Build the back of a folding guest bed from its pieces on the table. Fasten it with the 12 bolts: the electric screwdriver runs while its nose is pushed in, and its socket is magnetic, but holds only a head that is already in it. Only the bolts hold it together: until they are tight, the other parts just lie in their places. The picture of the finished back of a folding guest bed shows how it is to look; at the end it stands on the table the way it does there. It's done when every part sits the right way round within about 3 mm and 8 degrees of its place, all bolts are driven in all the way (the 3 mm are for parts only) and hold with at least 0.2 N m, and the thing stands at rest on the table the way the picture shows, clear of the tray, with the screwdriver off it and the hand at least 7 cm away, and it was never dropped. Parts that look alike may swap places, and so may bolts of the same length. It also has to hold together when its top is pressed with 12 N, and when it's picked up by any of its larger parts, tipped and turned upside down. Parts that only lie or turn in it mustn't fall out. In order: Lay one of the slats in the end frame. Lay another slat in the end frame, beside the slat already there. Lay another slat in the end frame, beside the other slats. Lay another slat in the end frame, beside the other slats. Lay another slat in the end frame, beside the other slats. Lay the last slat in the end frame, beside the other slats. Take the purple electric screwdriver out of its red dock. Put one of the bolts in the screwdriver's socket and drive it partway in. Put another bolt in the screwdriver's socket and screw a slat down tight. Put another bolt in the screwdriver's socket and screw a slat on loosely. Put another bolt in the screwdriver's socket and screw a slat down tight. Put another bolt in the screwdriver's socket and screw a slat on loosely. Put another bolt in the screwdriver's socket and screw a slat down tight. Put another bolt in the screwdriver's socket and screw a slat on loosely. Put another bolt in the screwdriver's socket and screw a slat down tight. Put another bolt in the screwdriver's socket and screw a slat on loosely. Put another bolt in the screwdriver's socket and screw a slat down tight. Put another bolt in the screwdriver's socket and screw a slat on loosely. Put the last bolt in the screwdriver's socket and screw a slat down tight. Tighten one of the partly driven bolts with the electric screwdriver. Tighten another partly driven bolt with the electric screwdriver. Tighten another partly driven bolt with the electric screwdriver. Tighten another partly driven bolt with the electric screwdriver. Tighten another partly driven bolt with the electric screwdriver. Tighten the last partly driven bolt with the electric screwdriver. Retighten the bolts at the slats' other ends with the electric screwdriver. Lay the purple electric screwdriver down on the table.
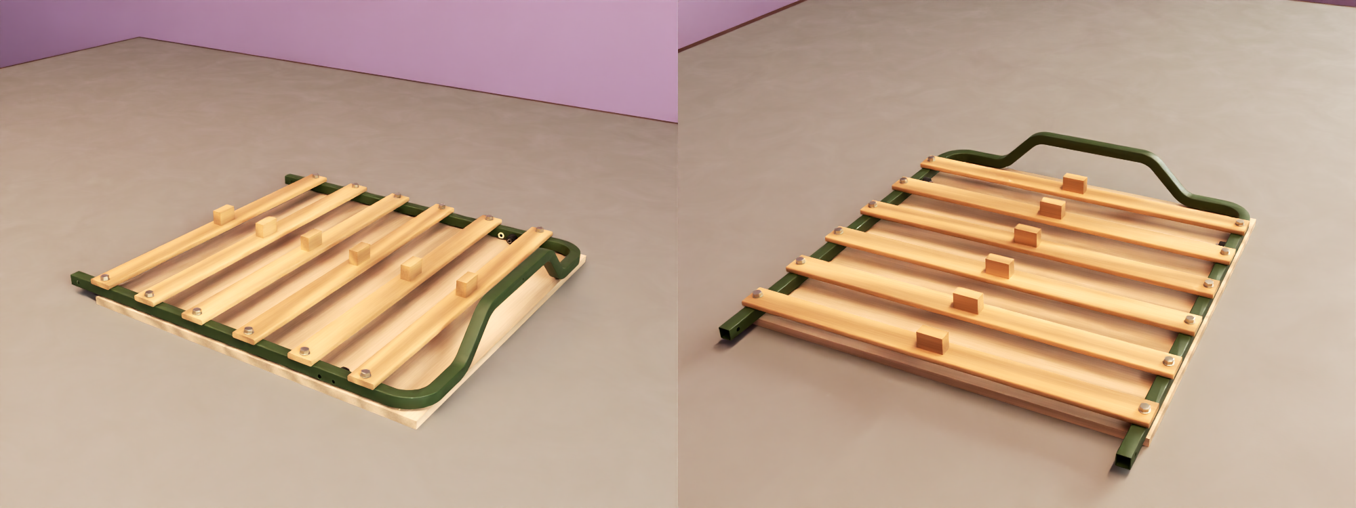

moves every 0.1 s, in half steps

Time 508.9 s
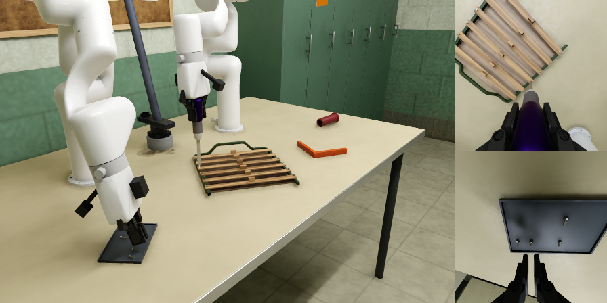C522 R449619423525597495506504600008e408494502 L474581527508599493446499416036e495489630

L499502498
L499504498
L502502499
L502500499
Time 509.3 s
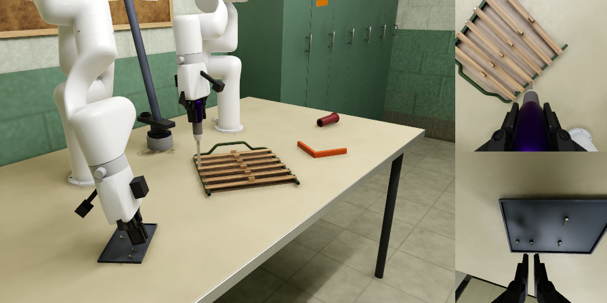C522 R449619423525597495506504600008e408494502 L474582527508599493446499416036e495489630

L503500500
L501500502
hold
L500500503
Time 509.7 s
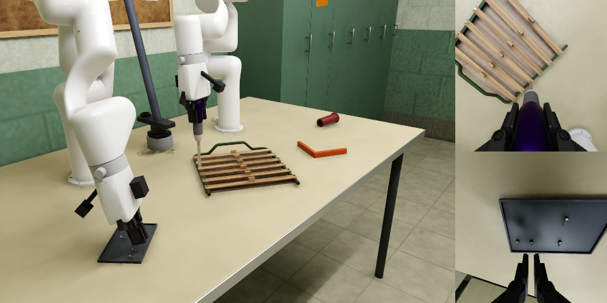C522 R449619423525597495506504600008e408494502 L475582527508599493446498416036e495489630

L497500502
hold
L496500498
L498500497
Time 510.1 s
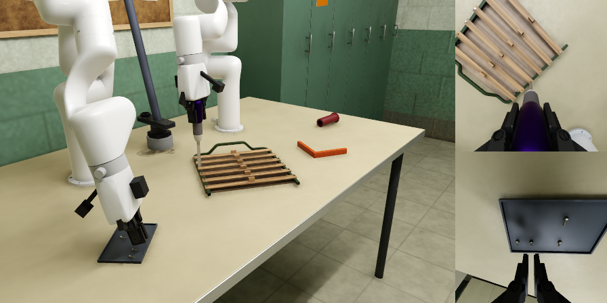C522 R449619423525597495506504600008e408494502 L474582527508599493446499416036e495489630

L500500497
hold
L503500500
L501500502
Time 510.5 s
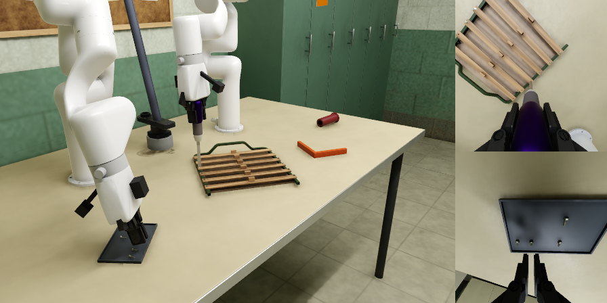C522 R449619423525597495506504600008e408494502 L474582527508599494446499416036e495490629

hold
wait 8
L500504500
L500508500
L501512502
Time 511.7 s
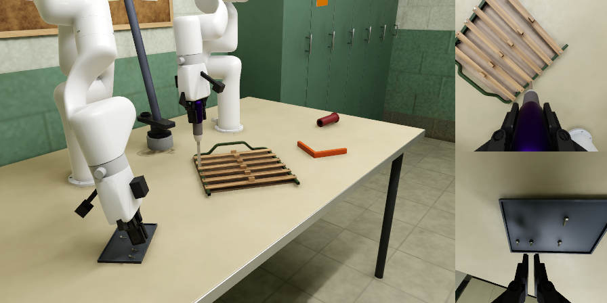C522 R449619423525597495506504600008e408494502 L474582527508599493446499416036e495490629

L501514502
hold
L498510501
L498510501500500500500
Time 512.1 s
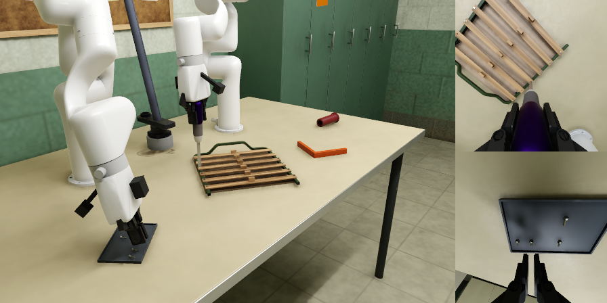C522 R449619423525597495506504600008e408494502 L474583527508599493446499416036e495490629

L497510500
L499510498
L500510500
L501510502
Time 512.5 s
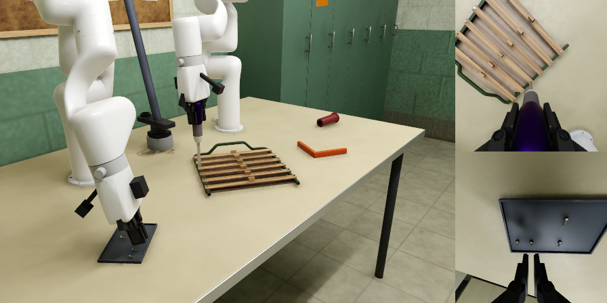C522 R449619423525597495506504600008e408494502 L474583527508599494446500416036e495490628

L502510503
hold
L500510503
hold
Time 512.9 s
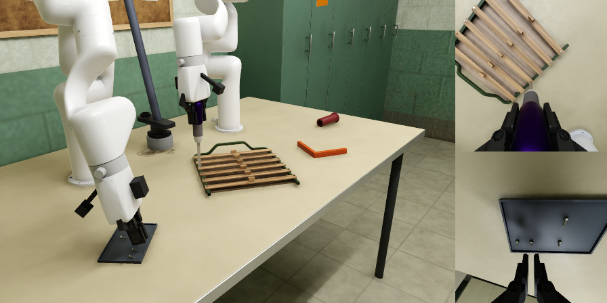C522 R449619423525597495506504600008e408494502 L474583527508599494446499416036e495490629

hold
hold
L501510502
hold
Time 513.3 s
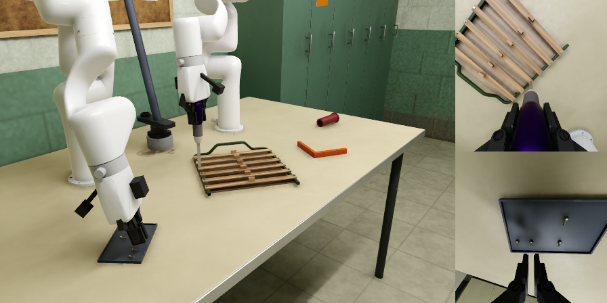C522 R449619423525597495506504600008e408494502 L474583527508599494446499416036e495490629

hold
L500510503
hold
hold
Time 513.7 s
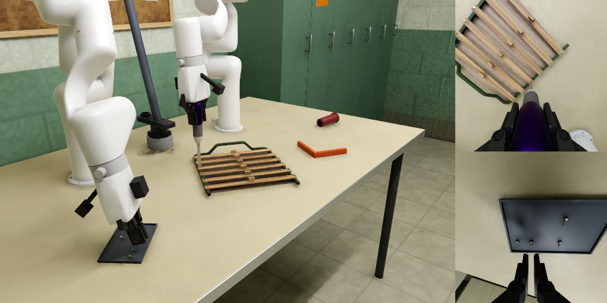C522 R449619423525597495506504600008e408494502 L474584527508599494446499416036e495490629

L500510500
hold
L501510502
hold
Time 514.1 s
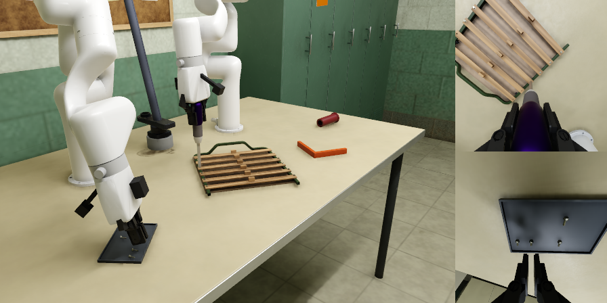C522 R449619423525597495506504600008e408494502 L474584527508599494446499416036e495490628

L500510503
L500510503
hold
hold
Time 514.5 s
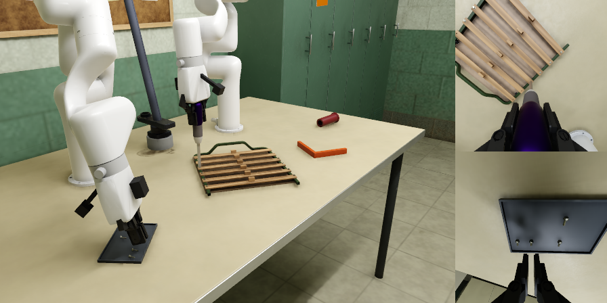C522 R449619423525597495506504600008e408494502 L474584527508599494446499416036e495490629

L501510502
hold
hold
hold
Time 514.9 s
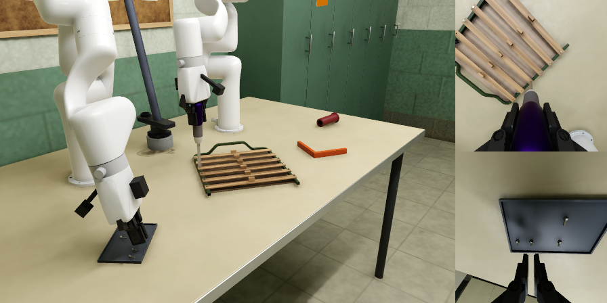C522 R449619423525597495506504600008e408494502 L474584527508599494446499416036e495490629

hold
hold
hold
hold
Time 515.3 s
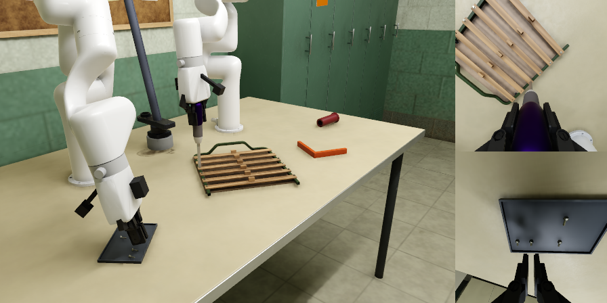C522 R449619423525597495506504600008e408494502 L474584527508599493446499416035e495490629

L500510503
hold
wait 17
R500504500 L501506502
R500508500 L500504500
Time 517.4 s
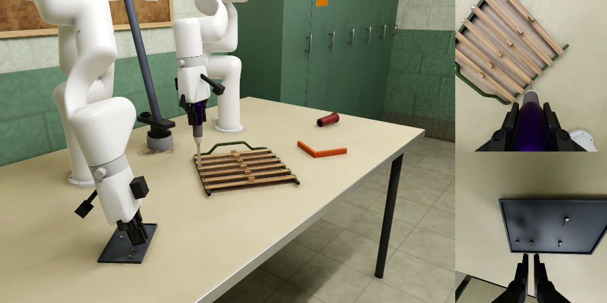C522 R448620423525597495506503600008e408495501 L474584527508599493446499416035e495490629

R500512500500502500500 L502502493506500501500
R500514500 L505502484512500503500
R500516500 L510502470519500505500
R499516498500502500500 L512504460526500508500
